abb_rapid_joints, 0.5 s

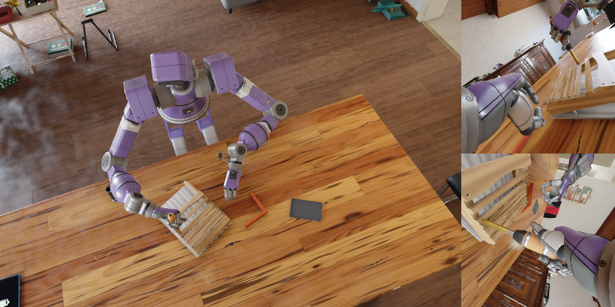R joints 52 43 -16 97 91 -49 -121, 618 -212 961, 92 15 -37, -18 98 -6, 0, tips 66 96 78, 21 32 75, 5 28 62, -11 28 52. L joints 58 45 -60 122 4 -46 51, 499 41 866, 39 -22 -89, -77 45 -45, 2, tips 18 -34 106, 18 -60 108, 7 -43 74, -10 -40 66. Torso joints 419. Base. Camera 1224 -98 2397, -52 12 -84, 34 94 -7
T_ROB_R: MoveAbsJ [51.8,43.4,-15.6,96.6,90.6,-49.1,-121.4], vmax, fine, tool0;
T_ROB_R: g_MoveTo 0.0;
T_ROB_R: Set_thumb [66.4,95.6,78.3];
T_ROB_R: Set_index [21.3,31.5,74.9];
T_ROB_R: Set_middle [5.1,28.4,61.7];
T_ROB_R: Set_ring [-11.3,27.6,52.4];
T_ROB_L: MoveAbsJ [58.3,44.8,-60.3,121.9,4.2,-45.6,51.0], vmax, fine, tool0;
T_ROB_L: g_MoveTo 2.1;
T_ROB_L: Set_thumb [17.7,-34.4,106.2];
T_ROB_L: Set_index [18.1,-59.6,108.2];
T_ROB_L: Set_middle [6.5,-43.3,73.6];
T_ROB_L: Set_ring [-10.0,-40.2,65.9];
Set_torso [418.6];
Set_base [0.0,0.0,0.0];

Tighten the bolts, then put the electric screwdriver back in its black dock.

T_ROB_R: MoveAbsJ [51.8,43.4,-15.5,96.6,90.6,-49.0,-121.4], vmax, fine, tool0;
T_ROB_R: Set_thumb [64.4,95.5,79.9];
T_ROB_R: Set_index [20.9,31.5,69.4];
T_ROB_R: Set_middle [5.7,30.2,59.1];
T_ROB_R: Set_ring [-11.5,29.7,50.2];
T_ROB_L: g_MoveTo 2.0;
T_ROB_L: Set_thumb [17.7,-34.5,106.2];
T_ROB_L: Set_index [18.1,-59.4,108.1];
T_ROB_L: Set_middle [6.5,-43.5,73.8];
T_ROB_L: Set_ring [-10.0,-40.1,65.4];
Set_base [0.0,0.1,0.0];
